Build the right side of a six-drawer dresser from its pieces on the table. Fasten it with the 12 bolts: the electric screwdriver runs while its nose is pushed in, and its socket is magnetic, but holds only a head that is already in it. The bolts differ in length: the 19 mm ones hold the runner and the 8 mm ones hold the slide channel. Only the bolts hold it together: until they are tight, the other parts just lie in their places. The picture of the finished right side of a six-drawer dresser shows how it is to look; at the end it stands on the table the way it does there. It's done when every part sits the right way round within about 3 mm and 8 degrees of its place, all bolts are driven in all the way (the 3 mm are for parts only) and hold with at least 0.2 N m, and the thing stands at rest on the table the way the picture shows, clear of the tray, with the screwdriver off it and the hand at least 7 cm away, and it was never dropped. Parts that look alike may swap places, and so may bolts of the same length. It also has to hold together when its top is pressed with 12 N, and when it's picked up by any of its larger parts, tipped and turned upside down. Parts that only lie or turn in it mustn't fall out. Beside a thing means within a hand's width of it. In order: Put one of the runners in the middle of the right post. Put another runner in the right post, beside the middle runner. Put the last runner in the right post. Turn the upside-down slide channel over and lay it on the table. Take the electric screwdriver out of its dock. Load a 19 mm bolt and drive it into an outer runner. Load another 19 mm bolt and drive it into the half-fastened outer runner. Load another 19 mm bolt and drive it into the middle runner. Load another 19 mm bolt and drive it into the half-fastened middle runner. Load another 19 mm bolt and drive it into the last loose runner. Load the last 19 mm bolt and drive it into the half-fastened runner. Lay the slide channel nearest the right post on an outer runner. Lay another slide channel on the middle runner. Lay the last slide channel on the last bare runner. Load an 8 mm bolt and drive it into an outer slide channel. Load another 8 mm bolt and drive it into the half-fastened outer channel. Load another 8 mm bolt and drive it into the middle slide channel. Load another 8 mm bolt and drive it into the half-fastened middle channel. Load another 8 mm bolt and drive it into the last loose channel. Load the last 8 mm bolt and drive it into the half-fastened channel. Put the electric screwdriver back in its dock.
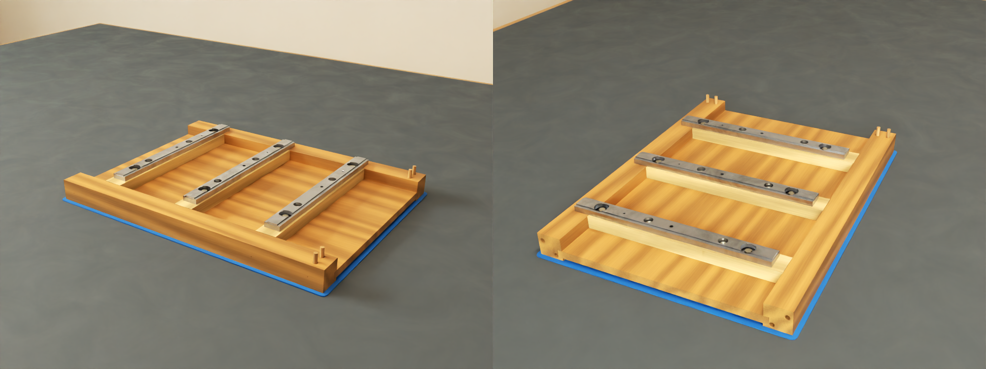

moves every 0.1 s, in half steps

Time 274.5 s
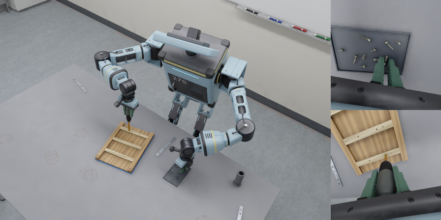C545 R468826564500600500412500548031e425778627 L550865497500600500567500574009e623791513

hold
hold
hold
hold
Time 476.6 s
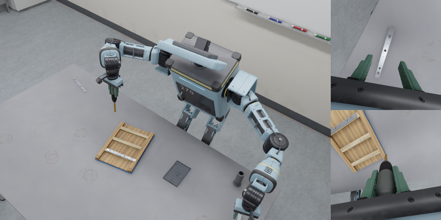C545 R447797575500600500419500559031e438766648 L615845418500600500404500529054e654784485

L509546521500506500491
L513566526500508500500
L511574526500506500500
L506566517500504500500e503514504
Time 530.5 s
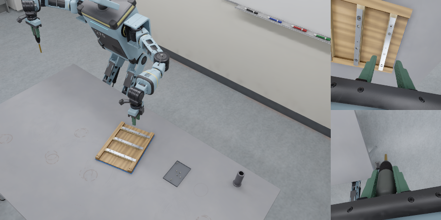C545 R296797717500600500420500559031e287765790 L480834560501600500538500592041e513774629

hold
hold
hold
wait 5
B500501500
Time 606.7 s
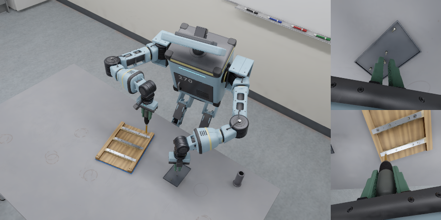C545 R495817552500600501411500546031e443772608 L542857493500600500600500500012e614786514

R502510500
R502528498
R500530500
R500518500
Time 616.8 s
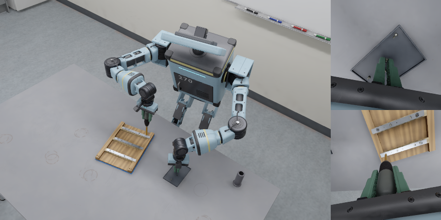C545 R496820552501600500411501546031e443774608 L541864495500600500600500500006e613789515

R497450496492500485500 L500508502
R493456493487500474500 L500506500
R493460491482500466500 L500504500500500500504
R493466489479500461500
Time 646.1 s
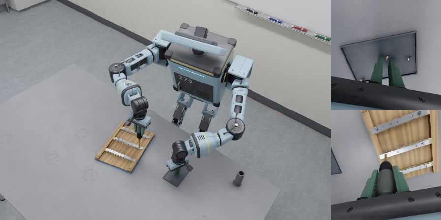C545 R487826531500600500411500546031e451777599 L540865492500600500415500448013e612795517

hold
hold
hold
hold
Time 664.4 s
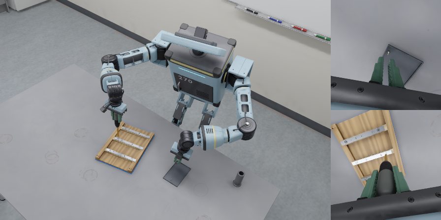C545 R454817544501600500411501546031e438776618 L541857507485599506591516463012e625789514

hold
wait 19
R500500500
R500512502
R500528502
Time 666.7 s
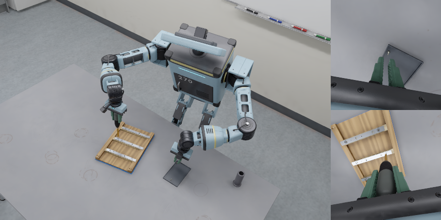C545 R454818544501600500411501546031e438777618 L541857507485599506591516463012e625789514

R498528502
R500516500
R500506500
R502502500
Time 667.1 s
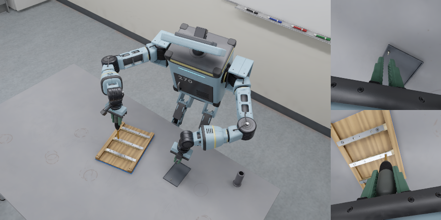C545 R454823544501600500411501546031e438779619 L541857507485599506591516463012e625789514

R500500500
R500500500
R500500500
R502500500
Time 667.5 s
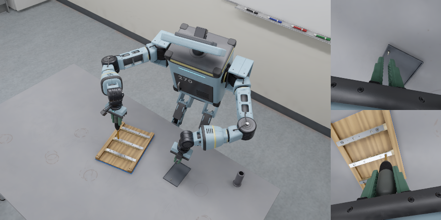C545 R454824544501600500411501546031e438779619 L541857507485599506591516463012e625789514

R502502500
hold
R500502500
hold
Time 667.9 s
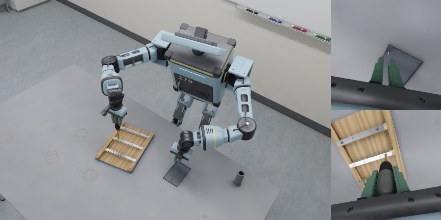C545 R454824544501600500411501546031e438779619 L541857507485599506591516463012e625789514

R500500500
hold
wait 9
R500500500 L502504502
L501508504
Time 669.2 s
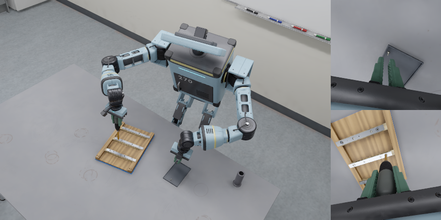C545 R454825544501600500411501546031e438780619 L541858507485599506591516463012e625789514

L503510506
L503510506
R500500500 L501510504
L500510500
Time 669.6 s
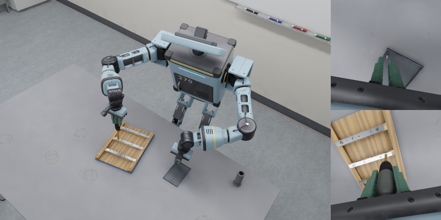C545 R454825544501600500411501546031e438780619 L542860508485599506591516463012e625790515

R500500500 L498510500
L500512500
R500500500 L500512500e496498500
R500502500 L500510500
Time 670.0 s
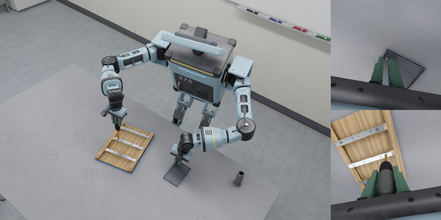C545 R454825544501600500411501546031e438780619 L542863508485599506591516463012e624791515

R500506500 L500506500
R500510500 L500506500
R500512500
R500512500 L500502500
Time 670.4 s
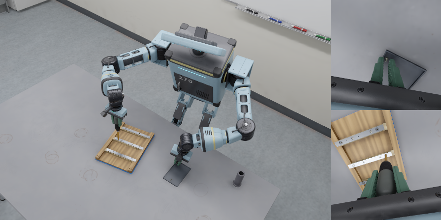C545 R454826544501600500411501546031e438780619 L542864508485599506591516463012e624791515

L500502498
L500504498
L500504500
L500504500
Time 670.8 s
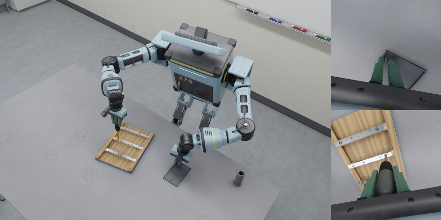C545 R454826544501600500411501546031e438780619 L542865508485599506591516463012e624791515

L500504500
hold
hold
hold
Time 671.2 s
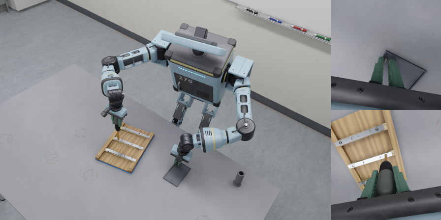C545 R454826544501600500411501546031e438780619 L542865508485599506591516463012e624792515

hold
R500510500
hold
hold
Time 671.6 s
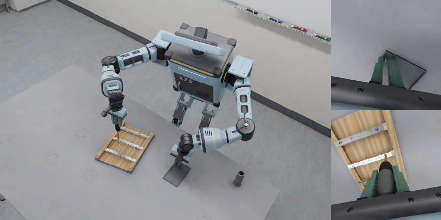C545 R454826544501600500411501546031e438780619 L542865508485599506591516463012e624792515

hold
hold
R500510500
hold
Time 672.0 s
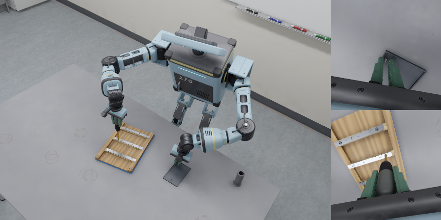C545 R454826544501600500411501546031e438780619 L542865508485599506591516463012e624792515

hold
R500510500
hold
hold
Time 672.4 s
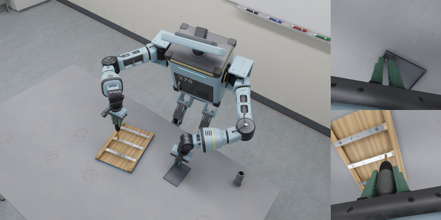C545 R454827544501600500411501546031e438780619 L542865508485599506591516463012e624792515

hold
hold
R500510500
R500510500500502500500
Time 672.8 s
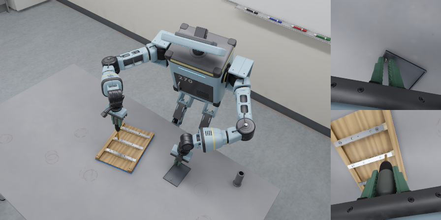C545 R454827544501600500411501546031e438780619 L542865508485599506591516463012e624792515

hold
hold
hold
hold
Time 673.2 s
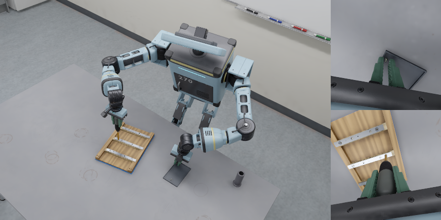C545 R454827544500600500411500546031e438780619 L542865508485599506591516463012e624792515

R500508500
R500504500
R500500500
hold
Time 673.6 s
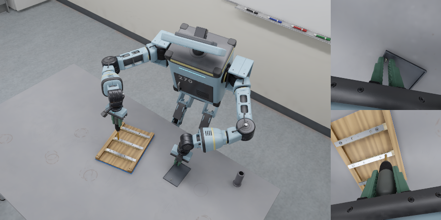C545 R454826544500600500411500546031e438780619 L542865508485599506591516463012e624792515

hold
hold
hold
hold
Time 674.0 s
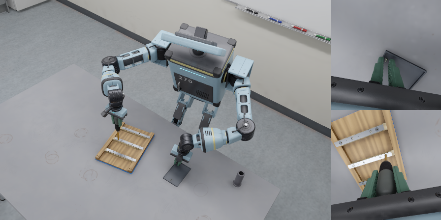C545 R454826544500600500411500546031e438780619 L542865508485599506591516463012e624792515

hold
hold
hold
hold
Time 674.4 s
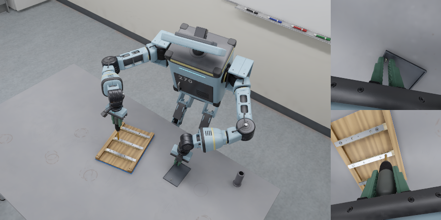C545 R454826544500600500411500546031e438780619 L542865508485599506591516463012e624792515

hold
hold
hold
hold
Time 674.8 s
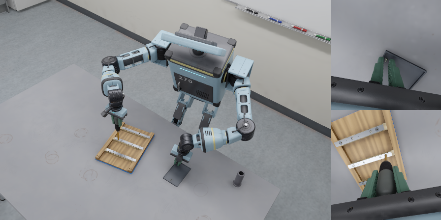C545 R454826544500600500411500546031e438780619 L542865508485599506591516463012e624792515

L500504500500500500495
hold
hold
L500504498500500498497
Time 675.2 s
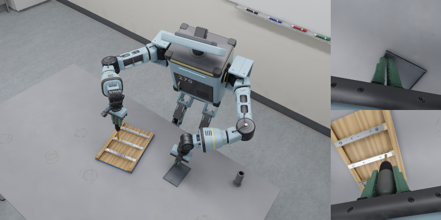C545 R454826544500600500411500546031e438780619 L542865508485599506591517463006e624792515

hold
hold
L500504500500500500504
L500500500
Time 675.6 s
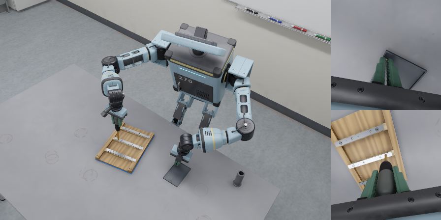C545 R454826544500600500411500546031e438780619 L542865508485599506591516463006e624792515

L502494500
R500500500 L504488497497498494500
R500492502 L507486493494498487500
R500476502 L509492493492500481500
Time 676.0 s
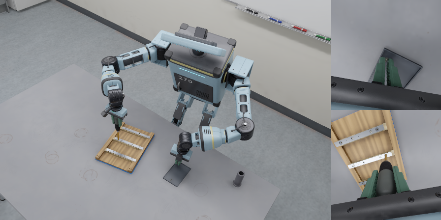C545 R454826544500600500411500546031e438780619 L543863507490599504592511463006e623790514

R502456502 L511502495492500481500
R510450501499500496500 L508510497496500487500
R520454500497500492500 L502512498499500494504
R532460502494500487500 L502510498
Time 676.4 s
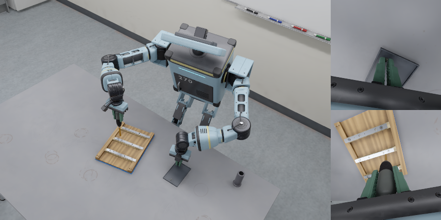C545 R457815544505600498412505546031e437777619 L544864506500600501593500463006e618789515

R548468504490500481500 L500506500500500500514
R558474507489500476500 L500502502500500502504
R562476508487500474500e491504521
R562478506487500474500 L496502498500506500500
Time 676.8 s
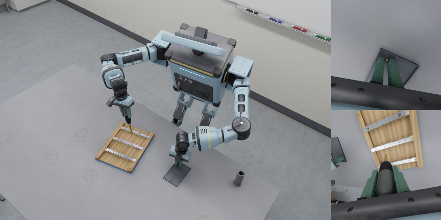C545 R470809546522597489414525545031e436777622 L544865506500600500593501462010e619790515

R562480506487500474500 L495502491500512500500
R566484506487500474500 L497502492500510500500
R566484506485500474500
R562486506487500474500 L500502500
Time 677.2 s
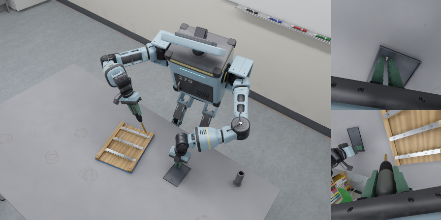C545 R484806547541589479421546541031e435781626 L543865505500600500590500457010e617790515

R558488505489500476500
R546492502490500483500 L500504500
R530494500494500487500
R514496500
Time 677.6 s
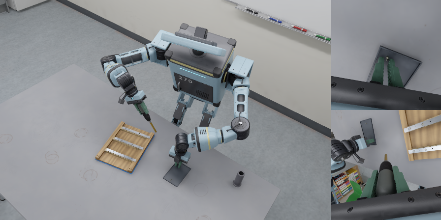C545 R493804548551582474428557538031e435784628 L543865505500600500591500457010e617790515

R504498500
hold
hold
hold
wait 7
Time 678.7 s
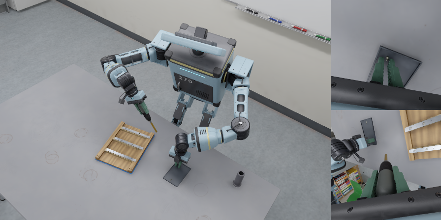C545 R493804548551582474427557538031e435784628 L543865505500600500591500457010e617790515

hold
hold
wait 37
L500502500500500500490
hold
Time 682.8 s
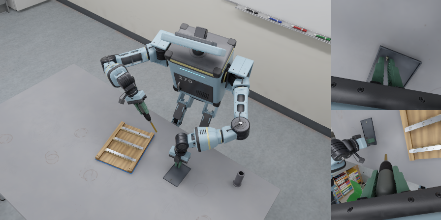C545 R493804548551582474427557538031e435784628 L544865505500600500591500458003e617790515

hold
hold
hold
L500496500
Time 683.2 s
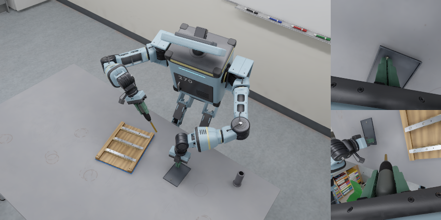C545 R493804548551582474427557538031e435784628 L543865505500600500591500458001e617790515

L500486500
L498472502500498502500
L495458505502494502500
L488456513505482507500
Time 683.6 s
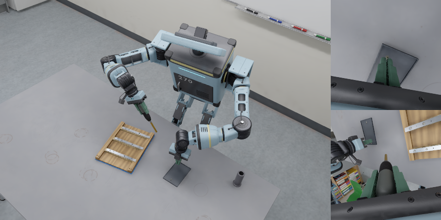C545 R493804548551582474427557538031e435784628 L543858506498600501592502461002e618787514

L479462524508466513500
L470472533514452518500
L463478540520442521500
L460482543526436521500
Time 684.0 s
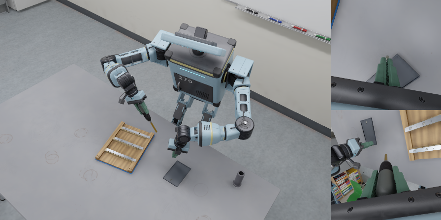C545 R493804548551582474427557538031e435784628 L536852514483598509598518500002e621788514

L460484545528436520500
L460484545530438518500
L460484543534440516500e509518505
R502502498 L460484543538440515500
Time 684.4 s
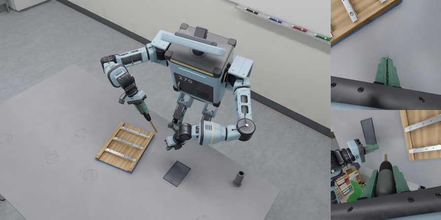C545 R493804548551582474427557538031e435784628 L527849523463591520584523550002e624792515

R504508497 L460482543539442513500
R505514495 L464482544541446511500
R507518493 L465482540541448509500
R507518493 L472486531535460506500
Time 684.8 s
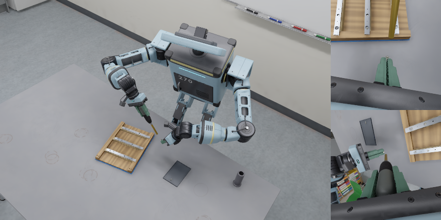C545 R494808546551582474427557538031e435786627 L519845533447580528555507583002e625798517

R507516495 L479490522526474505500
R504510497 L488494513514486504500
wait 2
L500500500500500500500
hold
